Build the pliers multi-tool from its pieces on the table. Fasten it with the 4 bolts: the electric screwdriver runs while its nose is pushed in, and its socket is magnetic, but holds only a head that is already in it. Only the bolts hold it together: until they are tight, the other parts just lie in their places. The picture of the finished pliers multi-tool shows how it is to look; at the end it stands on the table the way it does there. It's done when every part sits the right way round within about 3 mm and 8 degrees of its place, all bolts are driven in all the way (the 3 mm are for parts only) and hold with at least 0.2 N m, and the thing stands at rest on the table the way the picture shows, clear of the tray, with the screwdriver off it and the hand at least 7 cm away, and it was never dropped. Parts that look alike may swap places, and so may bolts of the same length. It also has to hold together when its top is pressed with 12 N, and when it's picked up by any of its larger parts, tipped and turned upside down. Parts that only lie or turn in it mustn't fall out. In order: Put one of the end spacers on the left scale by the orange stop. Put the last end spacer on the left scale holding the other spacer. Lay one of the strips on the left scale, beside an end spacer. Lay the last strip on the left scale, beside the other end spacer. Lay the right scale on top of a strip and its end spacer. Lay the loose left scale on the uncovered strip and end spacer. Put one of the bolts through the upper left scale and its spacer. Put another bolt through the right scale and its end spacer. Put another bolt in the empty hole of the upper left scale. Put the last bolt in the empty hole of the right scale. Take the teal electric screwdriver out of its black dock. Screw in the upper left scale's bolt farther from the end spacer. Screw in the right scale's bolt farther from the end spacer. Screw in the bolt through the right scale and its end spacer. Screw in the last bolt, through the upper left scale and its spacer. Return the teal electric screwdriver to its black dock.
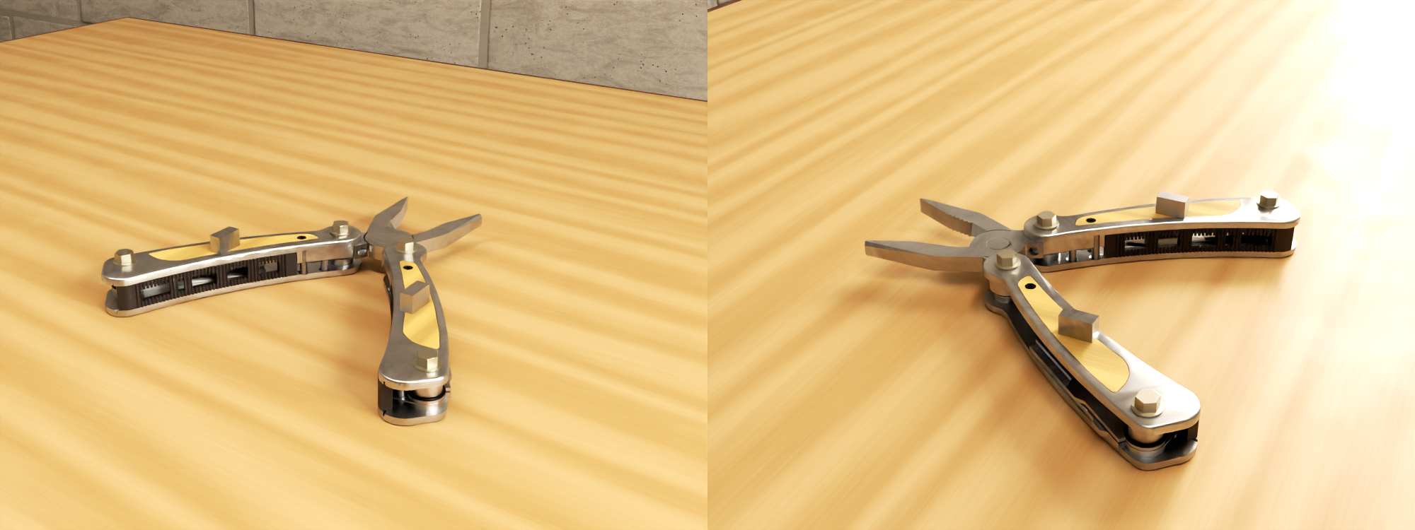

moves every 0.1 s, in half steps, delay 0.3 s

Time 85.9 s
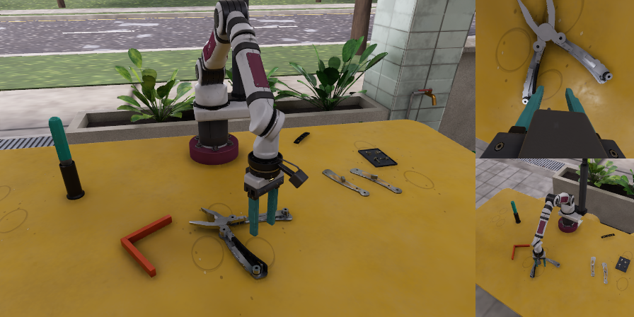C529 R517624399500600498570502571044

R567494586502472500500
R566496590502472500500
R565500594504472501500
R561502593504470501500
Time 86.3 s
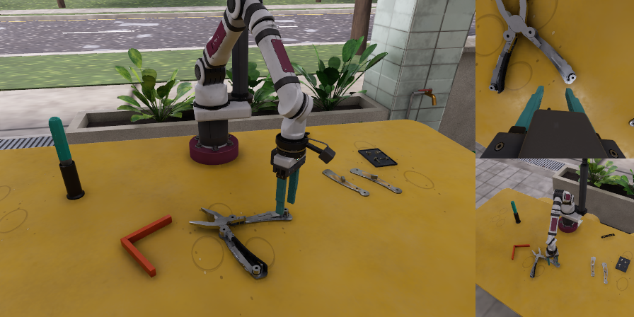C529 R531622416499600497555503584044

R555502594502468500500
R549502595502468500500
R545504594502468500500
R540504598504468501500
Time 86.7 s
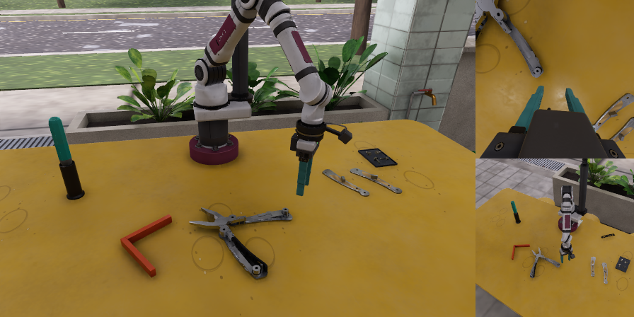C529 R544622435498600497535504593044

R537504603504466501500
R533502604504466503500
R531498600502466502500
R528496597502464500500
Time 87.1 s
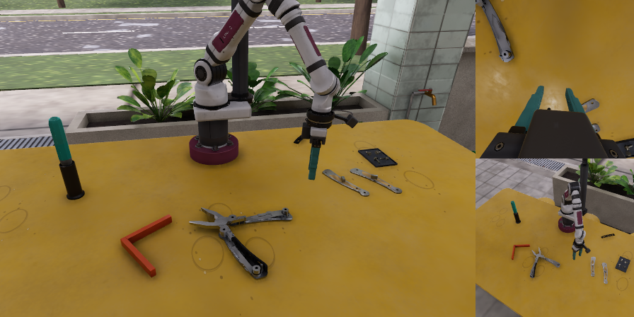C529 R553623456497600497512504599044

R526498597504462501500
R521498600504462503500
R517496601504462503500
R515498603504462501500
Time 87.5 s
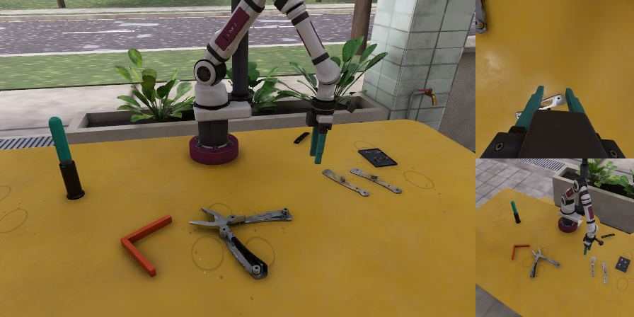C529 R559622476496600495486504599044

R512502604504462501500
R508504605504462503500
R506502607504460503500
R504500607504460503500
